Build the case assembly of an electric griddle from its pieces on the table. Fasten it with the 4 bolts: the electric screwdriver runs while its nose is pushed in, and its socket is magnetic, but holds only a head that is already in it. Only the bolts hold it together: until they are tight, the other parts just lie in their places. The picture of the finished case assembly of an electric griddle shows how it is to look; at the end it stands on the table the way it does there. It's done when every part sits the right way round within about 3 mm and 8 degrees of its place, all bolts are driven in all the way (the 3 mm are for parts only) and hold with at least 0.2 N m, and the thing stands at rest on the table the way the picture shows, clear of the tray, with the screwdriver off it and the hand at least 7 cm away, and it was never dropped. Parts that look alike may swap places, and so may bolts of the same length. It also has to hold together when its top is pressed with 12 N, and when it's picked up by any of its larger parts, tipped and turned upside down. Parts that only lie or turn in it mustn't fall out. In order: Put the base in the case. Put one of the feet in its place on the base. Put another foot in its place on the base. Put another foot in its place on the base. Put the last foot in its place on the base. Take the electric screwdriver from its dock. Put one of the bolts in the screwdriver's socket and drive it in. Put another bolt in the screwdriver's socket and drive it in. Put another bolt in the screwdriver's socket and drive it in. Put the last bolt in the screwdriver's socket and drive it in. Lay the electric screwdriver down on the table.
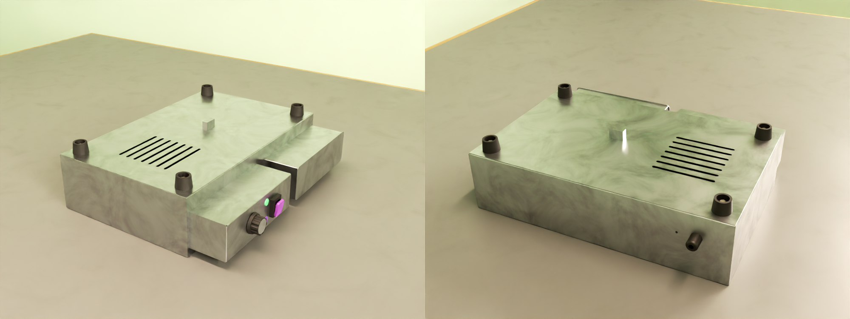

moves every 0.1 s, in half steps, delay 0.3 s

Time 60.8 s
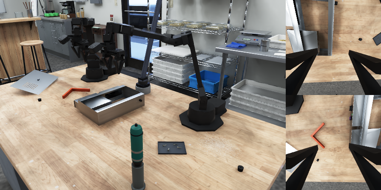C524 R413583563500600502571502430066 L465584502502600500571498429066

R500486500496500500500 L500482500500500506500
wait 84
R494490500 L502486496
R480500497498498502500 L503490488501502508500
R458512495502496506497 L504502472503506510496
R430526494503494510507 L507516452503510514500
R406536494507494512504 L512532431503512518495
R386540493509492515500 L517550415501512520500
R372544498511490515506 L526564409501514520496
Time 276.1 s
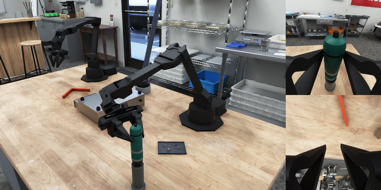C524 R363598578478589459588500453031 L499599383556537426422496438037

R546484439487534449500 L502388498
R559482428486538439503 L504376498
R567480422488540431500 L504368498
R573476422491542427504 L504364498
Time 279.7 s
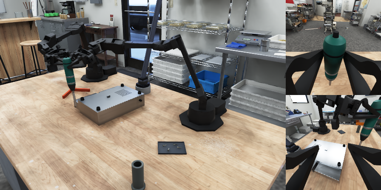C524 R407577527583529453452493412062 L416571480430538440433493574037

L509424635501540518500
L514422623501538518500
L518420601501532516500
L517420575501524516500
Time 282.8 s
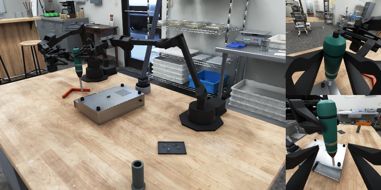C524 R407577527583529453452493412062 L413570521410535473468491594037

R545508491
R553514489
R555516487
R549516487
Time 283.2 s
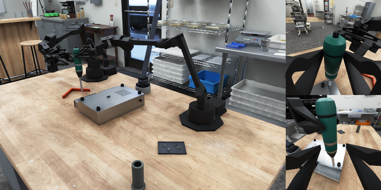C524 R408578526583530452452493413054 L413570521410535473468491594037

R539510490
R526502494
hold
hold
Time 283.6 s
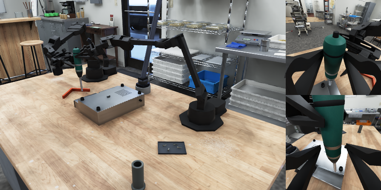C524 R415582525583530452452493412054 L413570521410535473468491594037

hold
R506488498496498500460
R506488498496498500460
R506488500496498500460
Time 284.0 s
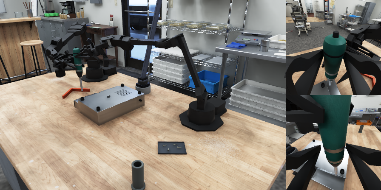C524 R418584524583530452452493412054 L413570521410535473468491594037

R506484500496498500460
hold
hold
hold
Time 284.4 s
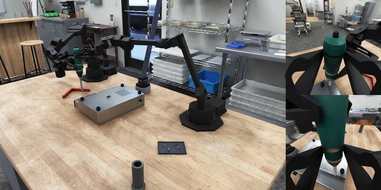C524 R418584524583530453452493412037 L413570522410535473468491594037

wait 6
L515424491501500514525
hold
hold
R506476500494500498500
hold
hold
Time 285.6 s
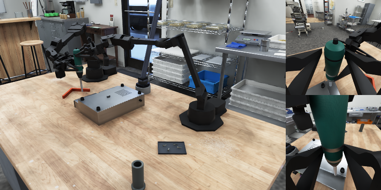C524 R418586524583531453453494412037 L414568521410534473468491594053

hold
R506470498
hold
hold
hold
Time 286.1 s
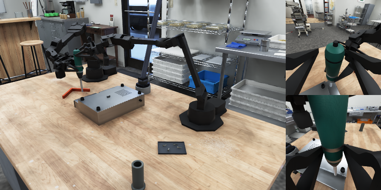C524 R418586524583531453453494412037 L414568521410534473468491594062

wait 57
L512448497
L520446497
L534442502
L552438507
L565434516
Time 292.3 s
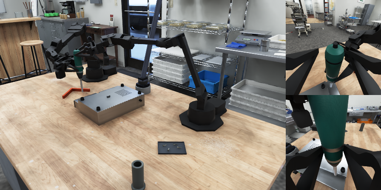C524 R418586524583531453453494412037 L414567521410533473468491594062

L571426519504502506500
L568418506506500506500
L555412481512494507500
L543424451518486507500
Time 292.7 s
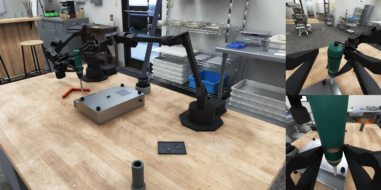C524 R418586524583531453453494412037 L420564522410533473468491594062

L531454418526476504500
L527482391534468500500
L530504370540460499500
L535512364542456501500
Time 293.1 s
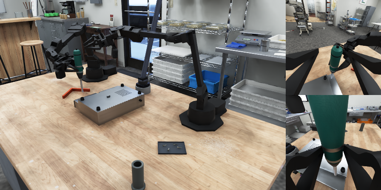C524 R418586524583531453453495412037 L427558521411534472465486593062

L540512368544456503500
L546512375544454503503
L552514375544452505500
L558516375544450505496
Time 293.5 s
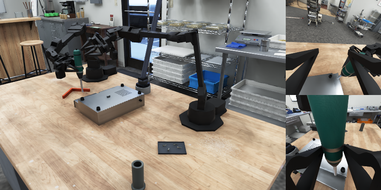C524 R418587524583531453453495412037 L430563503419544461446470579062

L562520378544450507500
L566520382544448509500
L567520386542446509500
L573520392542444509500
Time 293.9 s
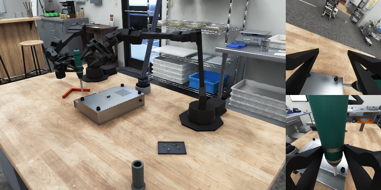C524 R418587524583531453453495412037 L436571484431555453428455553061

L577518397541442511500
L584518401541440513500
L592520406539438513500
L600522412539436513500
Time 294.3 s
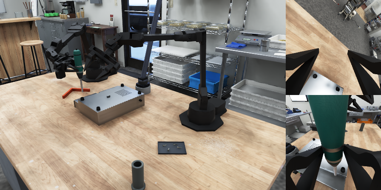C524 R418587524583531453453495412037 L446578466445566448418445517061

L603524420539434513500
L607526429539432515500
L608526435539430515500
L610528441537428516500
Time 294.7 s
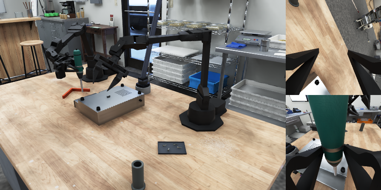C524 R418587524583531453453495412037 L460586452460576448422443476061

L612530445537424516500
L613532453537424516500
L613532463535424516500
L610528471535422516500
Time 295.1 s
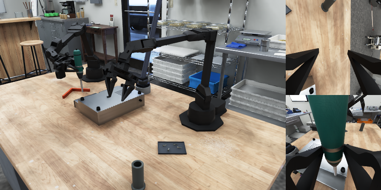C524 R418587524583531453453495412037 L476593442476585453442448437061

L606524479533422516500
L603522487531422516500
L601520492531422514500
L598520502531422514500
